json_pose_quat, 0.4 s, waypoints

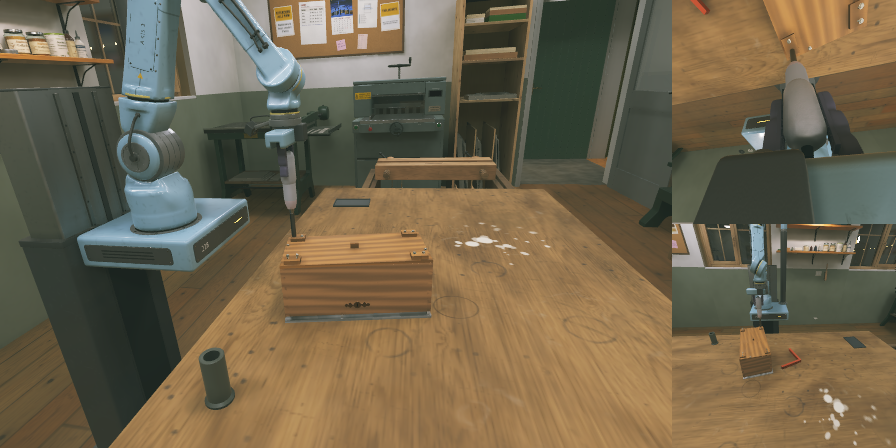R 391 14 305, 0 0 -100, 0 -100 0, 34. Base. Camera 664 -782 479, -20 91 -35, 98 20 -5
{"arm": {"position": [0.391, 0.014, 0.305], "rotation": [0.001, 1.000, 0.001, 0.000], "gripper": 0.034}, "base": [0.000, 0.000, 0.000]}

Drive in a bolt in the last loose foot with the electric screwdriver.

{"arm": {"position": [0.401, -0.029, 0.334], "rotation": [0.001, 1.000, 0.000, 0.000], "gripper": 0.000}}
